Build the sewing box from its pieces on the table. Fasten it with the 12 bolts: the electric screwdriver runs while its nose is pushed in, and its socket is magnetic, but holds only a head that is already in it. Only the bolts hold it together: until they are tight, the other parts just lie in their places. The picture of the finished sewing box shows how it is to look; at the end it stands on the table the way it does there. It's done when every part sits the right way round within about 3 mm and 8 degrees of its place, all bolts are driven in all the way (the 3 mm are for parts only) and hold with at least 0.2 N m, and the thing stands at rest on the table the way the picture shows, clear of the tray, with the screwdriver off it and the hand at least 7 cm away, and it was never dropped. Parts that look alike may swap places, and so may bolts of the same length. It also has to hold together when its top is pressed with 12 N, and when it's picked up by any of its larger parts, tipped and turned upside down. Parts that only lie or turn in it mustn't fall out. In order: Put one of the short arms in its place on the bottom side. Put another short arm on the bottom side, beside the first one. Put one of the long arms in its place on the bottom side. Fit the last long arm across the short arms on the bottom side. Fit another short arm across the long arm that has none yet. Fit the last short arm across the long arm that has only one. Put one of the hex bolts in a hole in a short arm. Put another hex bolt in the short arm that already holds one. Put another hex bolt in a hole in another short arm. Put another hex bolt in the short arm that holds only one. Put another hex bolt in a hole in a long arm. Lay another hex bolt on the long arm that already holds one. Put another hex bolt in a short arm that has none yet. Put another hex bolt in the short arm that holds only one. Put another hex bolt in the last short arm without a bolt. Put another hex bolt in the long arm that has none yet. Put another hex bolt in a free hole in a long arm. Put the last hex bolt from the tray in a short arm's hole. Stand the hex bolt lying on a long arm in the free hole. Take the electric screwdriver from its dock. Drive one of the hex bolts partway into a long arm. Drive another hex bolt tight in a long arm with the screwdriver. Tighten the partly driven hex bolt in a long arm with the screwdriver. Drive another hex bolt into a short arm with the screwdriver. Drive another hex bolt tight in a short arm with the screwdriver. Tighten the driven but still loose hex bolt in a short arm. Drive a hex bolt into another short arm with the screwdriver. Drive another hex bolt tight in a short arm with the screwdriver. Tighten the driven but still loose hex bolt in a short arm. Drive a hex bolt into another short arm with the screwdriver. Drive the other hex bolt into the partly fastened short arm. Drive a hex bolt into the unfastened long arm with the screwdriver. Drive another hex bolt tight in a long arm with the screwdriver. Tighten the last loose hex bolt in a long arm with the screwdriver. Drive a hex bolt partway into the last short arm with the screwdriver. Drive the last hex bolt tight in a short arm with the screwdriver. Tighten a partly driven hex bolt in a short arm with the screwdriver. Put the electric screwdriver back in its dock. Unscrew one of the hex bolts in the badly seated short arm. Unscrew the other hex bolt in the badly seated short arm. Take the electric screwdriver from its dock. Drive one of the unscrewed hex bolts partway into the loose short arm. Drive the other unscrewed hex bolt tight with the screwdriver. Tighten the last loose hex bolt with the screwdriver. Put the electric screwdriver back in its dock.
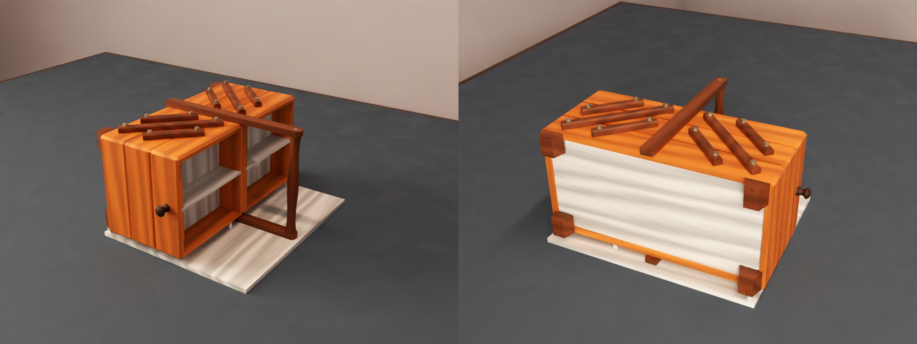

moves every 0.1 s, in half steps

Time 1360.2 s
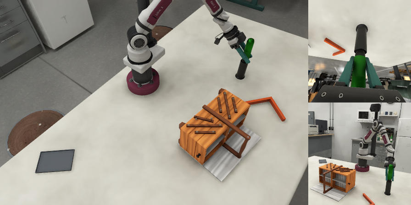C551 R605700473561573469546500589032

hold
R499500498
hold
R500500500
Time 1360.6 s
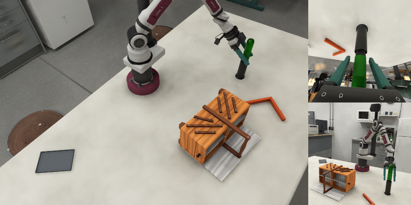C551 R605700473561573469546500589059

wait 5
R498498501
R496492501
R492482503
R487472507
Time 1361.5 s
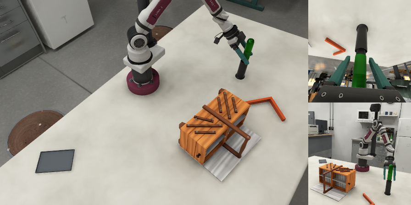C551 R604698473561573469546500589059

R483462510
R479454512
R478450514
R477450512
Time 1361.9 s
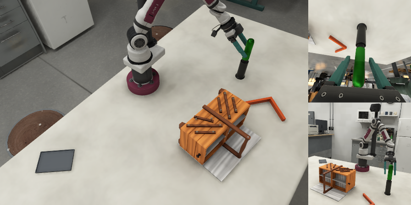C551 R600688475561573469546499589059

R477450512
R475448510
R477450512
R477456512
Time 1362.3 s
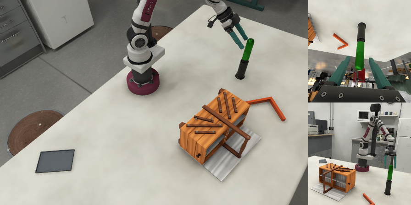C551 R595677478561573469546499589059

R481464511
R487476507
R495486504
R498494501
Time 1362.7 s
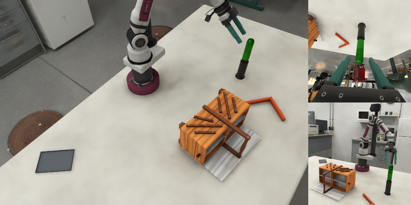C551 R592671479561573469546500589059

hold
hold
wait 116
R500496500
R500494500
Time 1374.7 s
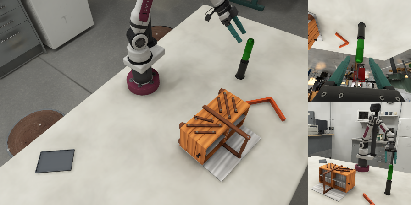C551 R592671480561573469546500589059

R500488500
R500482497500500500460
R499474486498502501460
R499468471497502502460
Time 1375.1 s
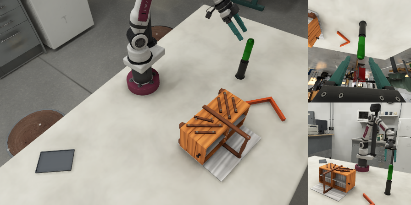C551 R592666477560573468547501589051

R498464452494502505460
R496466434490504507473
R490474414489506513500
R483482401488508518500
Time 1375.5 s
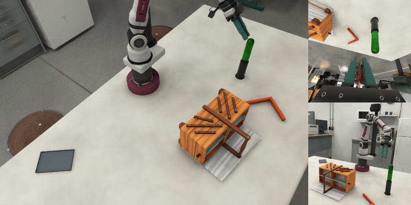C551 R590660462554575462548509587017

R480490394489508523500
R477496393492506526500
R470502393494504526500
R463504394495504528500
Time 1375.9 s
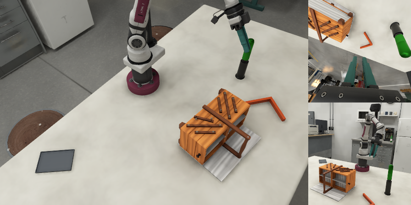C551 R585659439538582457548522585017

R458508397498504528500
R453510398502504526500
R447512403506502525500
R439516406509502526500
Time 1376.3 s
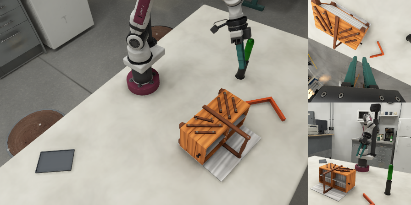C551 R575661418521589460544528585017

R437520412512500523500
R435522421512500521500
R431524424516498518500
R425526423519498516500
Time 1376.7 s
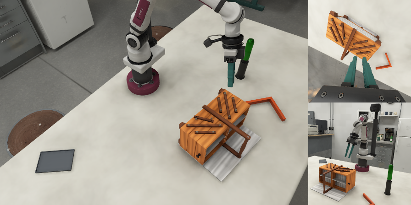C551 R560666400509595471539523589017

R422534426521498515500
R422542433523496511500
R429548440523496508500
R437552447522498506500
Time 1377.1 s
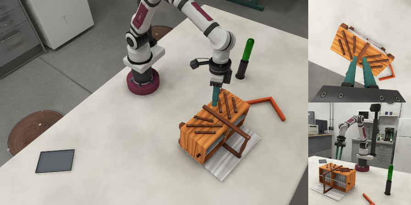C551 R545675387503599489536510593017

R447552461519498506500
R458550476515498504500
R475538489510500503500
R488524497504500502500
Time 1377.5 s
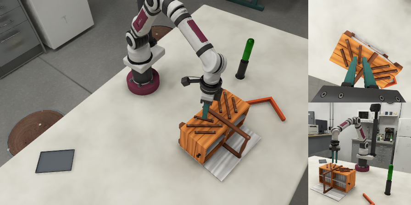C551 R537684382501600499535500594017

R497512500
R500504500500500500500
hold
hold
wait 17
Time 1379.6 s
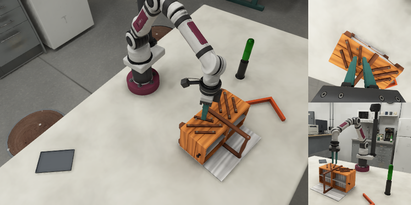C551 R537685382501600499534500594017

R500504500
R500510500
R500518500
R500524503
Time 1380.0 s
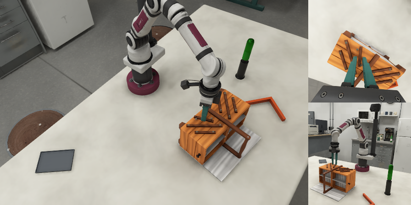C551 R537688382501600499534500594017

R500524503
R498518501
hold
R500502500
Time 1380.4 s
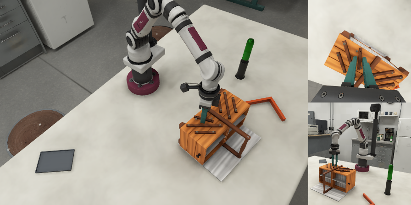C551 R537691382501600499534500594017

hold
R500500500500498500490
hold
R500500500500500500500
hold
